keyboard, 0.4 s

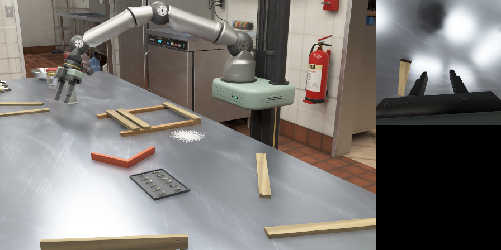R -497 390 1597, -29 88 -37, 79 0 -61, 48. Base. Camera 455, 0 30 95, 100 0 0

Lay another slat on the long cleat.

> a50 f3 w19 k5 e15 j5
